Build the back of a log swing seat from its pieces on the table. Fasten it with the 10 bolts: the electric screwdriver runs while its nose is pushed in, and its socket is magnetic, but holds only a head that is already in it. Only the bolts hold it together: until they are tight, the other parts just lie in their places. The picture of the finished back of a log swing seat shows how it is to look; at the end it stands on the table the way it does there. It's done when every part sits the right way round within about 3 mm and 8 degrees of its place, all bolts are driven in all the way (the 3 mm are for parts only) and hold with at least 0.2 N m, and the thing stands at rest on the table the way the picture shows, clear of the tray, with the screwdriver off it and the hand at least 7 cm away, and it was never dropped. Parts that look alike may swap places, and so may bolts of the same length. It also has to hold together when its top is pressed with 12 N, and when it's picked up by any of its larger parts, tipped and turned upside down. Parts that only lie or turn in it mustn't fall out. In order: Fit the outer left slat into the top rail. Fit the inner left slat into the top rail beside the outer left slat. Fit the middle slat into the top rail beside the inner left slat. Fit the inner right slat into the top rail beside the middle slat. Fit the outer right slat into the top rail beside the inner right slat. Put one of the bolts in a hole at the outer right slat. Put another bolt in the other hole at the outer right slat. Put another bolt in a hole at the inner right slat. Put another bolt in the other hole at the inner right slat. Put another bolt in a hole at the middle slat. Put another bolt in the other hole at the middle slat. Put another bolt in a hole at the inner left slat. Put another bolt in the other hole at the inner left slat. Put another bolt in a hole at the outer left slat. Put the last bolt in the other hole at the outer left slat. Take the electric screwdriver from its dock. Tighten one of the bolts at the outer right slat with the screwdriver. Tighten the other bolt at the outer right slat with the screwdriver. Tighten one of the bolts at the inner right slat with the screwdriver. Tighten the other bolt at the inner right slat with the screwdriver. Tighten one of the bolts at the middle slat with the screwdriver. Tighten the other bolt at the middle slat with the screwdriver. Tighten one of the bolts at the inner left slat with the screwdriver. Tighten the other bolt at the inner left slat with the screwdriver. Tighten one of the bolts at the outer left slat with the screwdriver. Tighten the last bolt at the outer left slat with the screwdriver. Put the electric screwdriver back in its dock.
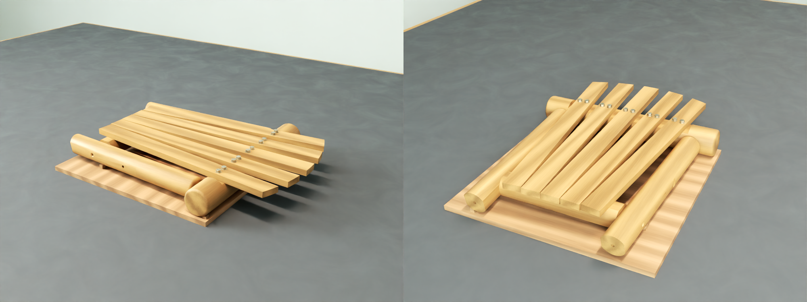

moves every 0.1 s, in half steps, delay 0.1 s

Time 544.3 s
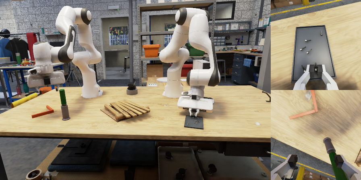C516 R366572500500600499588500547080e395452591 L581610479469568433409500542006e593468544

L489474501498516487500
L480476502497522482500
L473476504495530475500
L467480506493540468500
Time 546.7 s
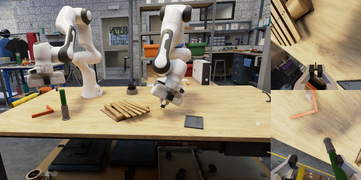C516 R366572500500600499588500547080e395452591 L535597486456588480587547514006e568460553

L458494507485558493500
L458494507485558495500
L458496507484558497500
L457496509484558499500
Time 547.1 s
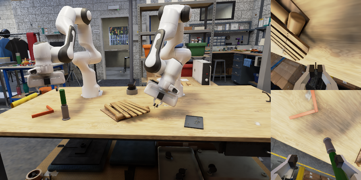C516 R366572500500600499588500547080e395452591 L526596488454588489586541469006e567460554

L458496507484558499500
L458496507483558501500
L458496507482558503500
L458496505482558505500
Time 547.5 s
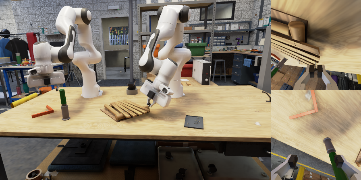C516 R366572500500600499588500547080e395452591 L517596490453588499563533430006e565461553

L458496505483558507500
L456498507483558507500
L458498507482556509500
L460496508482556511500
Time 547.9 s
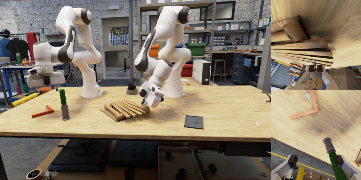C516 R366572500500600499588500547080e395452591 L507595491451587509524524406006e564462551

L462496507481556513500
L462496507483554513500
L467496506486546512500
L471496505488536511500
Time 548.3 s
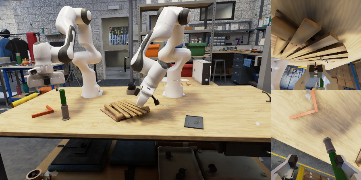C516 R366572500500600499588500547080e395452591 L499594493450584519480510403006e564464548

L480498504491526508500
L487498502494518506500
L493498502497510503500
hold
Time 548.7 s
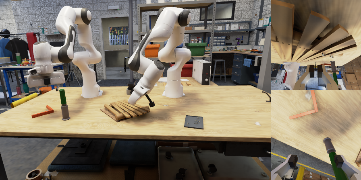C516 R366572500500600499588500548080e395452591 L494594494449583524459501409006e564466546

L500500500
L500500500500500500500
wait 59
L501506498
L501512498500502500500
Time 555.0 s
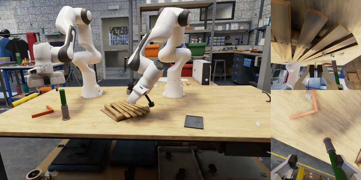C516 R366572500500600499588500547080e395452591 L494594494449583524457500410006e564466546

L500520500
L500526500
L501526498
L501520498
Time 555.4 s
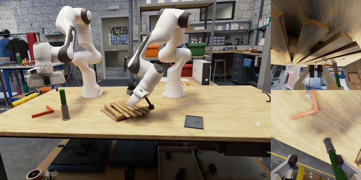C516 R366572500500600499588500547080e395452591 L494598494449582525456501410006e564468543

L498512499
L497508501
L497504501
hold
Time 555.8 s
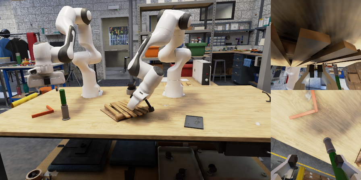C516 R366572500500600499588500547080e395452591 L494601493449583525457500410006e563470541

L499502502
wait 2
L500502500
hold
L503502499
hold
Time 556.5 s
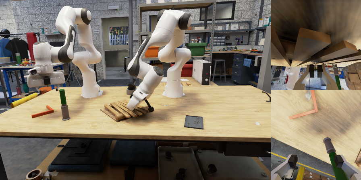C516 R366572500500600499588500547080e395452591 L493601494449582525456500410006e563470541

L504502501
L501502503
L499502502
hold
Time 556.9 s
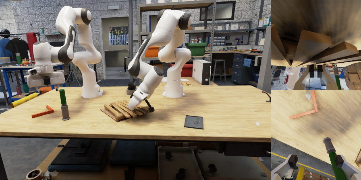C516 R366572500500600499588500547080e395452591 L494601494449582525457500410006e563470541

L500502500
hold
hold
hold
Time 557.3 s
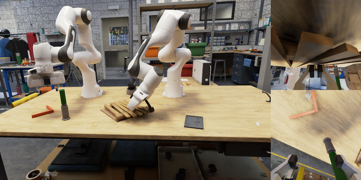C516 R366572500500600499588500547080e395452591 L494602494449583525457500410006e563470540

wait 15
L501500498500500500514
L501500498500500500506
L500500500
hold
hold
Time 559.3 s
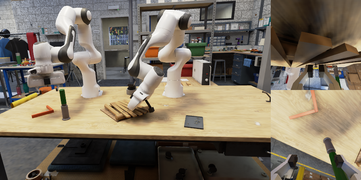C516 R366572500500600499588500547080e395452591 L494602494449583525457501410012e563470540

hold
hold
hold
hold
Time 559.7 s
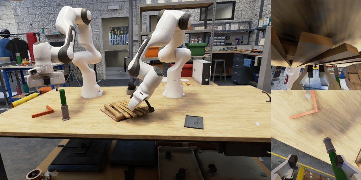C516 R366572500500600499588500547080e395452591 L494602494449583525457500410012e563470540

hold
hold
hold
hold
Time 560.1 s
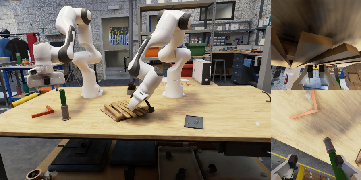C516 R366572500500600499588500547080e395452591 L494602494449583525457500410012e563470540

hold
hold
hold
hold
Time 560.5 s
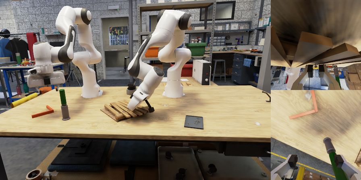C516 R366572500500600499588500547080e395452591 L494602494449583525457500410012e563470540

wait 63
L500498500
L500494500
L500486500498500499500
L505476497495500496500
L512464495491502489500
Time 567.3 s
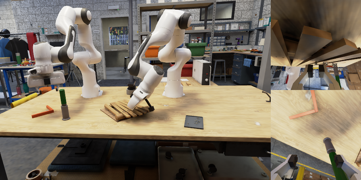C516 R366572500500600499588500547080e395452591 L494600494450583524457500410012e563470541

L521454494485506481500
L531446495479508474500
L549446493473510466500
L563448489467512460500
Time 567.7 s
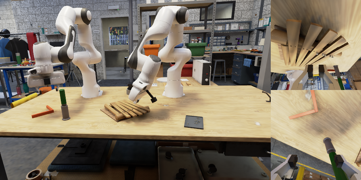C516 R366572500500600499588500547080e395452591 L500589492464592515453496412012e562462552

L576450487464514455500
L585454485465516453500
L593462486464516455500
L599470486466516455500
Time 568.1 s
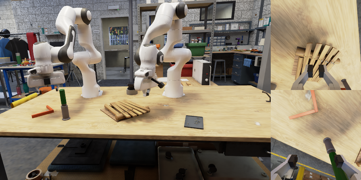C516 R366572500500600499588500547080e395452591 L517579489496600492441491420012e564454567

L602478485469518458500
L604488483473518462500
L606496486476516465500
L604504485477516467500
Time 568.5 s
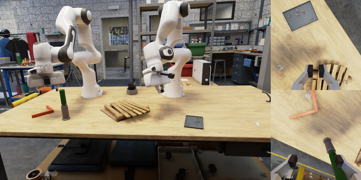C516 R366572500500600499588500547080e395452591 L539575486522592468429493430012e570451575

L602514483480518472500
L599526482483518475500
L594534482484518478500
L589542485485518481500
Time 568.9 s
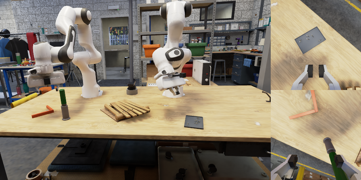C516 R366572500500600499588500547080e394452591 L560579483534580451420498440012e573451574

L585552485488518486500
L578564487489518488500
L569570489490518492500
L558568489491518495500
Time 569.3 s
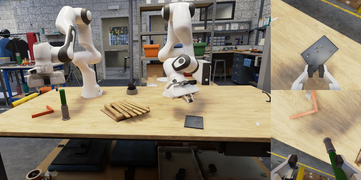C516 R366572500500600499588500548080e394452591 L578590479534572439412501452012e575455562

L545560490495516496500
L532550493496512499500
L520536496496508499500
L513522498498506499500
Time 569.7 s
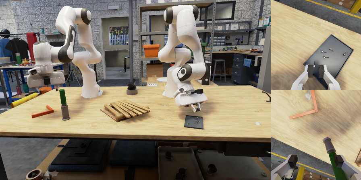C516 R366572500500600499588500548080e394452591 L587603477527568432408500462012e576462549

L504508499
hold
hold
hold
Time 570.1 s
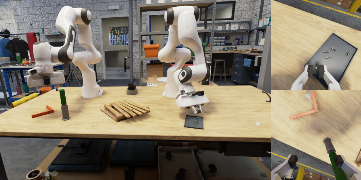C516 R366572500500600499588500547080e395452591 L588605477526568432407500464012e577464546

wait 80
L500502500500500500503
L500506500
L500510500500498500500
L498518499500496500494
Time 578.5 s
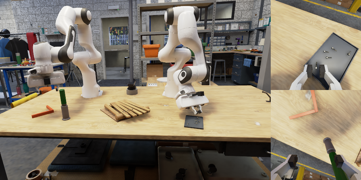C516 R366572500500600499588500547080e395452591 L588605477526568432407500464015e577464546

L498524499
L498524499
L500518500
L499512502
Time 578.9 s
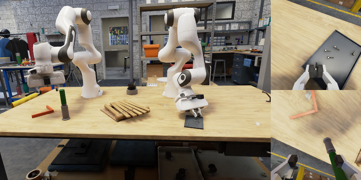C516 R366572500500600499588500548080e395452591 L588610477528568432407500462008e576467542

hold
hold
L500500500500500500492
hold
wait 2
